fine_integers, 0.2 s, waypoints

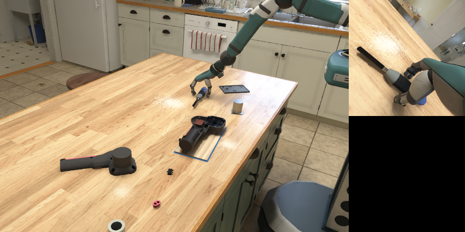R 691 120 19, 0 0 -100, 99 17 0, 59, tips 15 9 125, 24 83 125, 6 84 126. Base. Camera 85 1429 653, 44 -76 -47, -85 -52 4
69135,12037,1913,20238,23997,-40,5895,1530,938,12472,2413,8314,12522,614,8351,12564,0,0,0

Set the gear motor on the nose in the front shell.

69141,12042,2501,20248,23962,-67,5893,1510,999,12404,2404,8410,12548,611,8341,12569,0,0,-4
